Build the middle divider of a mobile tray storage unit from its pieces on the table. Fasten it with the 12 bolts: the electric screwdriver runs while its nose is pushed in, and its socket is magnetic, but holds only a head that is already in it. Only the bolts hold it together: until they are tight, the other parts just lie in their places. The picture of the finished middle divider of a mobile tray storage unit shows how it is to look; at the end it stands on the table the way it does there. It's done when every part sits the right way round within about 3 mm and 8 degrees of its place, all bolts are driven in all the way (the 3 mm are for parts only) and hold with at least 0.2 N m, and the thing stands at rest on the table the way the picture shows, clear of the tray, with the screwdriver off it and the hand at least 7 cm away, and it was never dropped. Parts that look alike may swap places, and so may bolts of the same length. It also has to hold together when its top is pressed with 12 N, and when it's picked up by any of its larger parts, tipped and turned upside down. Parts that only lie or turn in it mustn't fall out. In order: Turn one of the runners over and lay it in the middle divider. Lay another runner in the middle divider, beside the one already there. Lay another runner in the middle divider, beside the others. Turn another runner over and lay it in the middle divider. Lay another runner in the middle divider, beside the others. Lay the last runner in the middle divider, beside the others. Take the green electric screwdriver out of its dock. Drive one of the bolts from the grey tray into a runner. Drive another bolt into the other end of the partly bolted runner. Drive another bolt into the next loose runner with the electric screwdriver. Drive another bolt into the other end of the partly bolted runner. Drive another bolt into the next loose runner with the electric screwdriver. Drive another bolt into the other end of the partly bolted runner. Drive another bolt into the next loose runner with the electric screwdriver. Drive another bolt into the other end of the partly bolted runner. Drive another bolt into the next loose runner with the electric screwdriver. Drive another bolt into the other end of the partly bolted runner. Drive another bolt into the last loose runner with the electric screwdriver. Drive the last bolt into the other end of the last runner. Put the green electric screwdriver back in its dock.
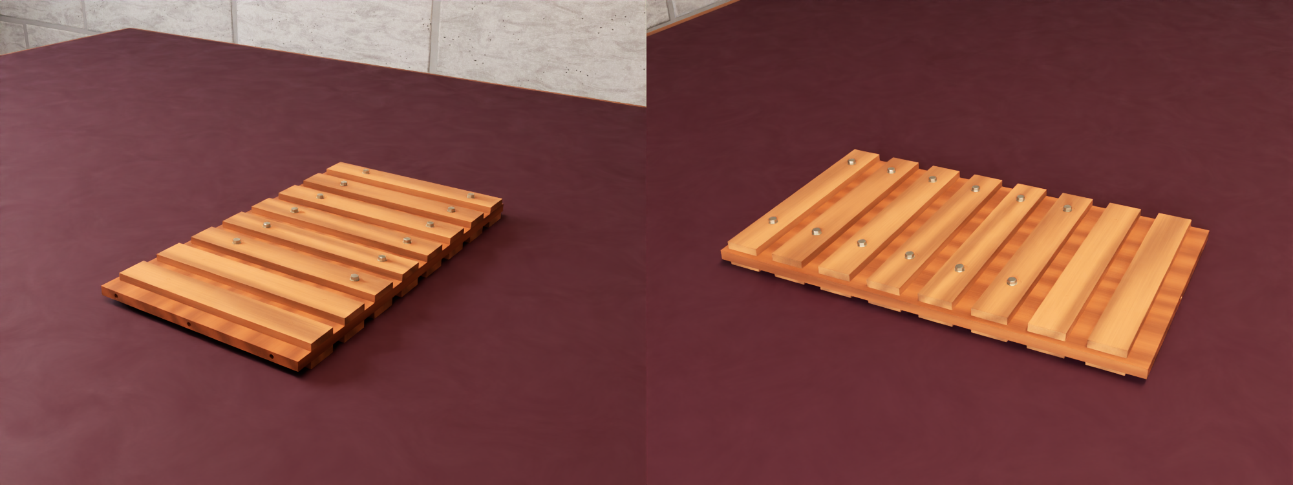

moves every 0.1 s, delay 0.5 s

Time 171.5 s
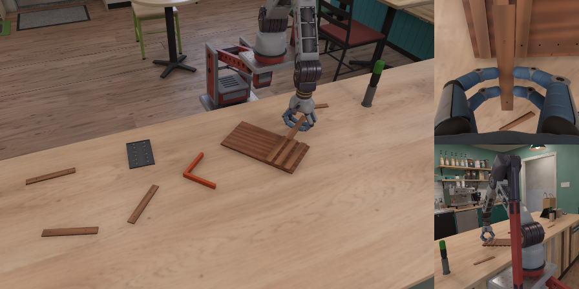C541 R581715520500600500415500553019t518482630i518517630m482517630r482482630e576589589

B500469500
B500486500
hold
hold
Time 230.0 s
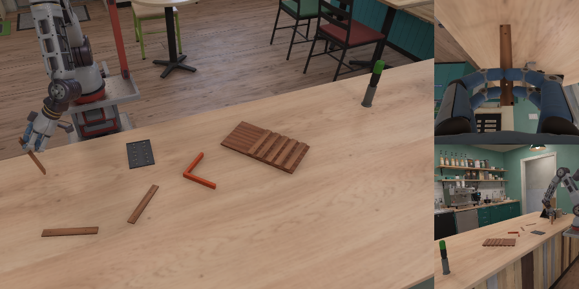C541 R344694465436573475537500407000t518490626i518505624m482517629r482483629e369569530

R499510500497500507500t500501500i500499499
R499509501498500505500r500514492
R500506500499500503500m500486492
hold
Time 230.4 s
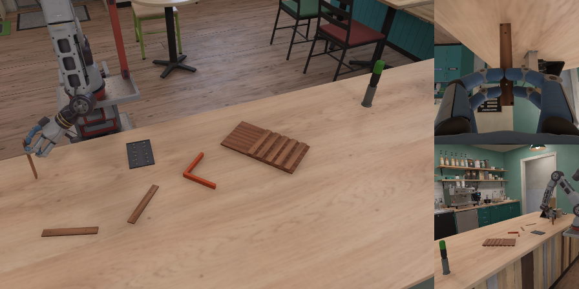C541 R343698464421553469537500407001t518489626i518506625m482517629r482483629e378578519

R500501500m500486493
Rm500487493r500513493
Rt500499500i500501500
hold
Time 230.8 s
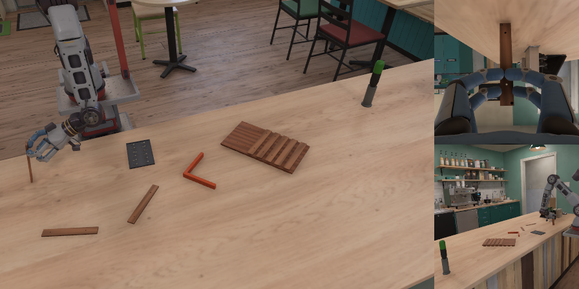C541 R343701464416542467537500407000t518489626i518505624m482517629r482483629e383585512

R501501501t500496502i500506503m500493496r500507496
R503502502501500498500t500495503i500508504m500495498r500505498
R506504502502500495500t500496502i500506503
R509506503503500492500m500495498
R512508504504500489500
R514510506506500486500
R516513506506500484500
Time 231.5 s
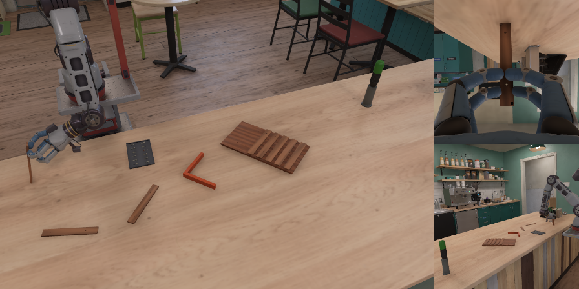C541 R343702464415541467536500407002t518488626i518506624m482517629r482483629e384586511

R517515506507500483500
R517516506507500482500
R516516506507500481500
R516517506508500480500
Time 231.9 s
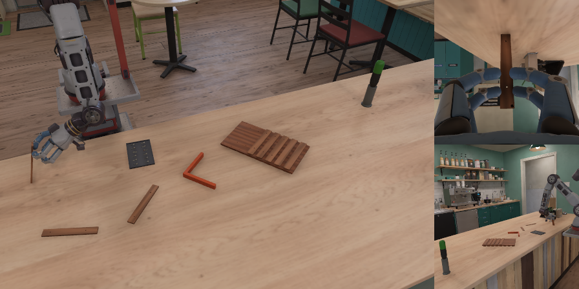C541 R347704466420551469536500407012t518484628i518512627m482517629r482482629e384583514

R515516506508500480500
R515515506507500481500t500504500i500496500m500494499r500506499
R514516505507500481500r500505499
R513517505507500481500t500504499i500496499m500496499
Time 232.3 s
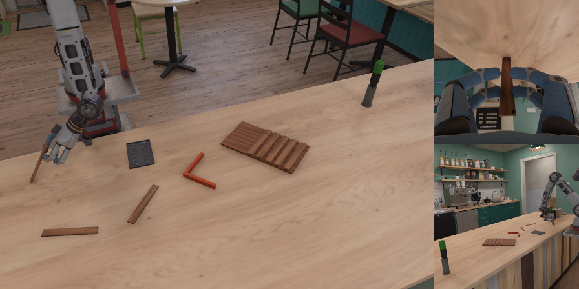C541 R354710469434571474537500407012t518484628i518512627m482517629r482483629e381579518

R512517505507500481500t500504499i500496499m500496499r500504499
R511517504507500482500t500504500i500496500m500496500r500504500
R509518503507500484500t500503500
R507516503506500486500t500503500i500497500m500496500r500504500
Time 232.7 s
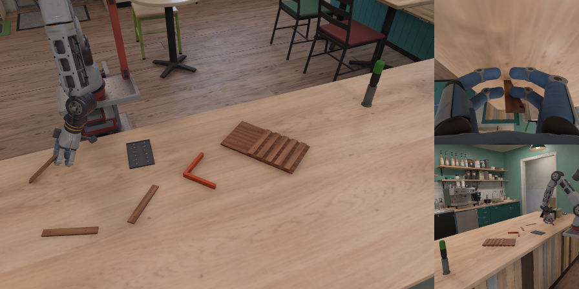C541 R362718472456588483537500407011t518485628i518512627m482512627r482488627e376577520

R506513503504500488500t500503500i500496499m500495499r500504499
R506509502503500491500r500505498
R507507503502500494500t500503499i500496499m500495498r500505498
R512503505t500504499i500495499m500495498r500506498
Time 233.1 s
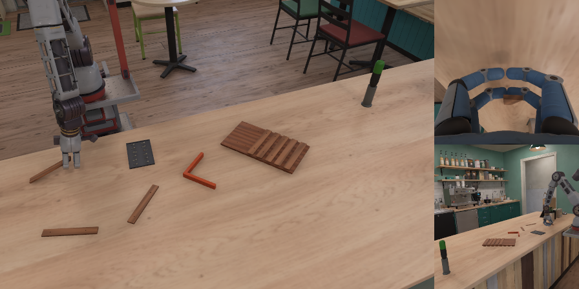C541 R368725474481598492537500407000t518490628i518507627m482507627r482493627e370578517

R519501507m500494498
R522500508i500495498m500494497
R519500508t500504498m500493497r500507497
R512500505i500494497
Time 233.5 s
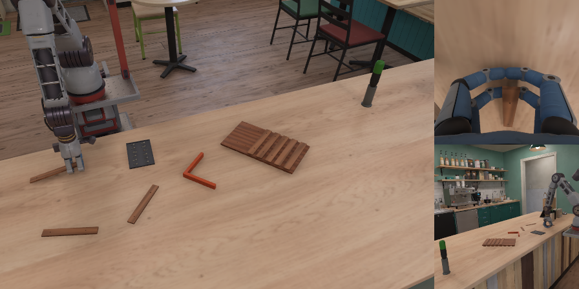C541 R371731475497600499537500407000t518492629i518505628m482506628r482494628e366581512

R505500502
Rt500504498
hold
Rt500505498
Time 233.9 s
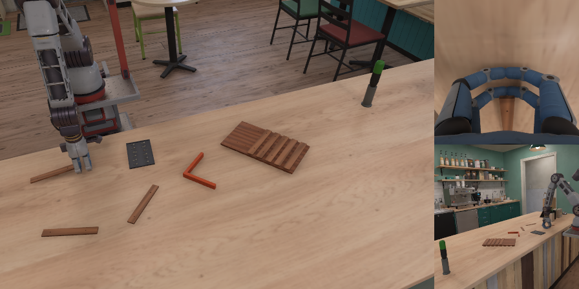C541 R378732478500600500537500407000t518493629i518505629m482506629r482494629e370581512

hold
Ri500493497m500492496r500508496
R501496500500500499500t500509494i500486492m500485491r500514491
R501490500501500498500t500515489i500479484m500478483r500522483
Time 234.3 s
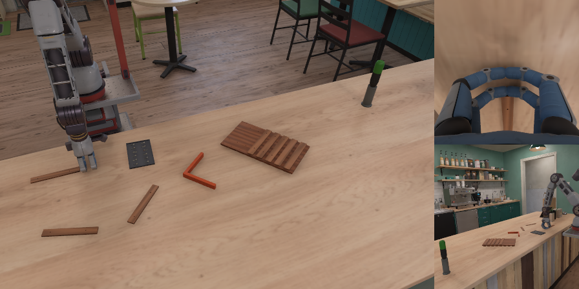C541 R381732479500600500536500407000t518493630i518505629m482506630r482494630e372581513

R497483499501500497500i500479483m500477482
R492478497502500496500t500515489i500479483
R484474495502500495500t500509494i500484489m500484489r500516489
R476473491503500493500t500492501i500504500m500504500r500496500
R468475488504500490500t500476506i500525506m500525506r500475506
R463477485505500489500t500476506i500528506m500529506r500471506
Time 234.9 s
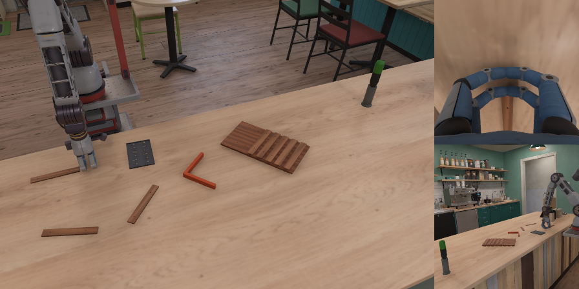C541 R381730479501600500537500407000t518494630i518504629m482506630r482494630e371580514

R463481486504500490500t500478504i500527505m500526505r500474505
R466486486503500491500
R471491488503500494500
R477495491502500496500m500502500r500498500
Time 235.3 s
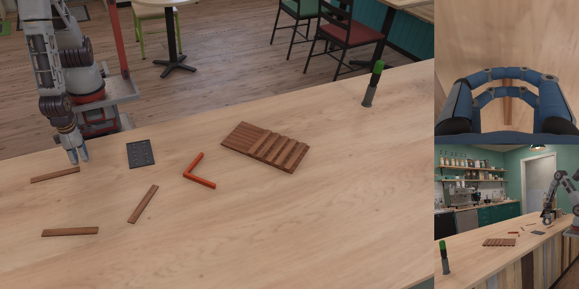C541 R375719477509600503537500407000t518493630i518504629m482505629r482495629e363574520

R483498494501500497500
R488500496
R493502497
R496503499501500500500
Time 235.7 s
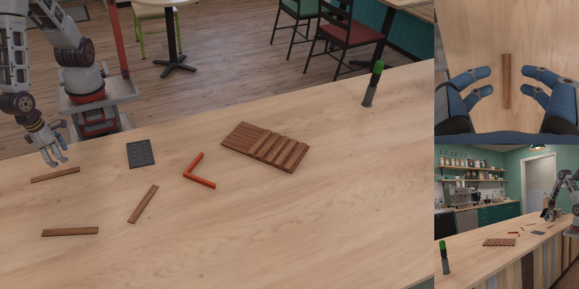C541 R361711471524597508537499407051t518466635i518533635m482534635r482466635e350573521

hold
hold
R500500499
hold
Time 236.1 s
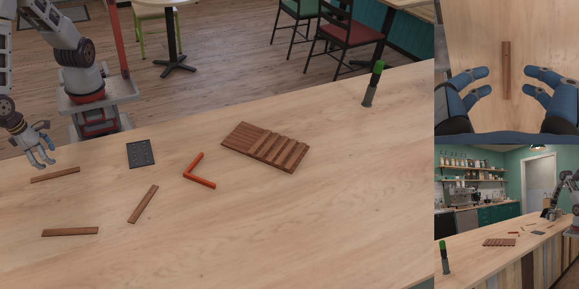C541 R353709468528595511537499407055t518465635i518535635m482535635r482465635e345575519

hold
hold
hold
hold
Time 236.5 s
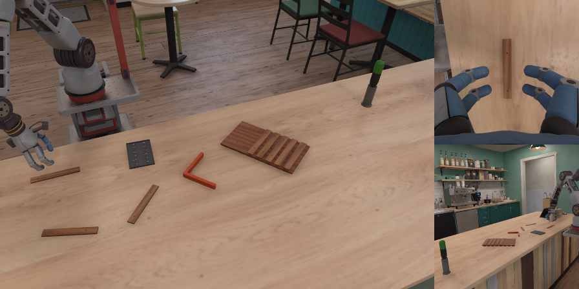C541 R352710468528595511537500407055t518465635i518536635m482535635r482465635e344576518

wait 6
Rt500501499i500499499m500499499r500501499
R500504500499500501500t500505495i500495495m500496495r500504495
R500509500498500503500t500508495i500492495m500492495r500508495
R500513499497500507500t500510497i500490497m500490497r500510497
R499515499496500509500t500500502i500497500m500496500r500504500
R499516500496500511500t500505497i500488495m500488495r500512495
R499518499495500513500t500502500i500498500m500498500r500502500
R500518499495500513500t500504499m500499500r500501500
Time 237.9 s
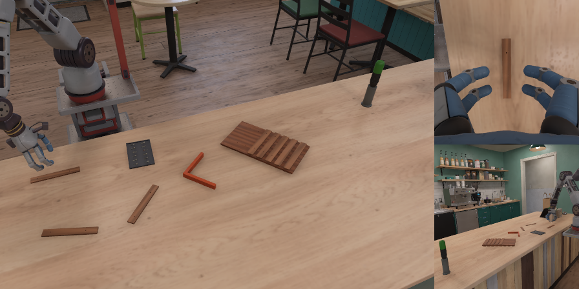C541 R352711467528595511537500407051t518466634i518534634m482534634r482466634e344576518

R500517499496500511500
R500518500497500507500i500501501
R499519499
R499517499
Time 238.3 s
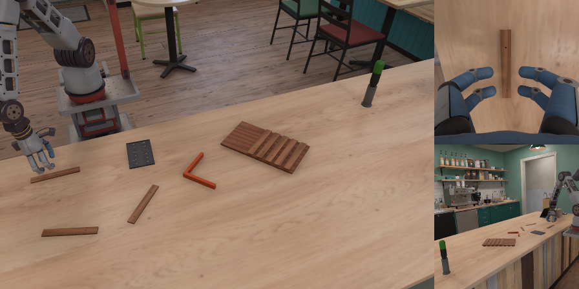C541 R351717467516598506537500407037t518472632i518525630m482525630r482475630e347577516

R500512500
R500507501
R500505500
hold
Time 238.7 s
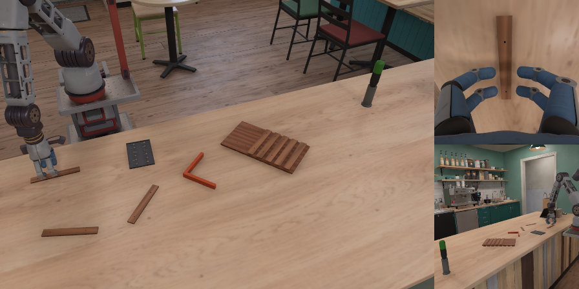C541 R350725467501600500537500407031t518476631i518524631m482524630r482476630e352579512

R500501500
hold
hold
hold
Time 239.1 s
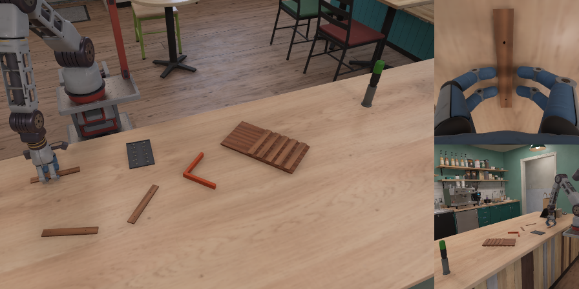C541 R350730466501600500537500407031t518477631i518524631m482524630r482476630e352583508

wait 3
R500501500
R500502500
R500503500
hold
R500502500
R500502500
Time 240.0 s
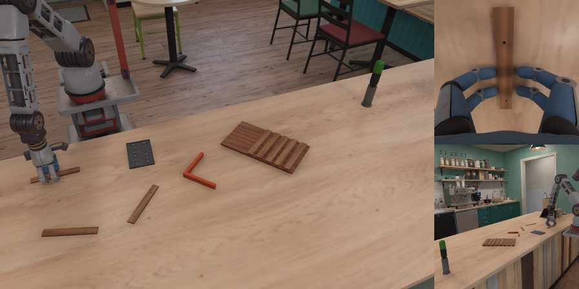C541 R350731466501600500537500407031t518477631i518524631m482524630r482476630e351583508

R500500500
hold
hold
hold
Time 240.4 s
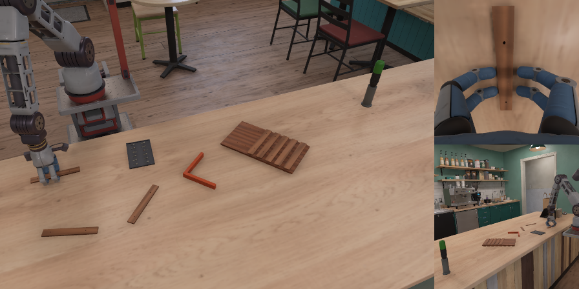C541 R350732466501600500537500407031t518477631i518524631m482524630r482476630e351584507

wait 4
R500501500
R500502500t500501500i500499500m500499500r500501500
R500503500t500505500i500495500m500496500r500504500
Rm500495500
Ri500495500r500504500
Ri500495501m500496501r500504501
Rt500502501m500496501r500504501
Rt500497500i500500501m500499500r500501500
Rt500503497i500492496m500493496r500507496
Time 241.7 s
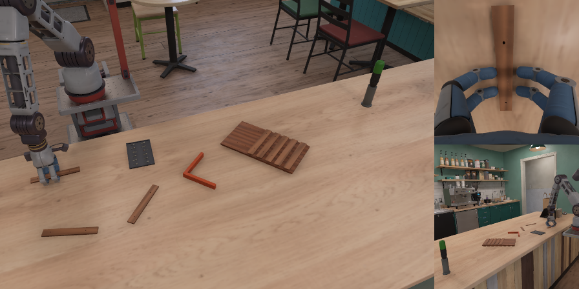C541 R350732466501600500537499407027t518479630i518522630m482522630r482478630e351584507

Rt500509494i500484490m500484491r500516491
Rt500514492i500478486m500478486r500523487
Rt500513494i500480488m500480488r500521488
R500500500t500512494r500521489
R501499500i500481489m500481489r500520489
